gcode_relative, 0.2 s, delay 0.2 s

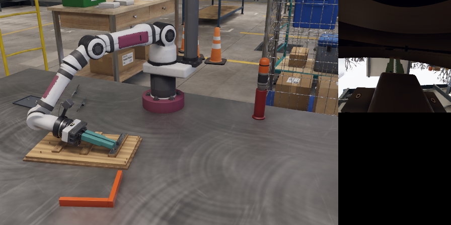R 434 39 810, -17 96 -22, -99 -17 0, 5. Camera 1176 582 1318, -82 -39 -41, -42 91 -1

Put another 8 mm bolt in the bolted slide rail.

G91 G1 X-0.3 Y-0.2 Z-1.7 A0.0 B0.0 C0.0 S4.5
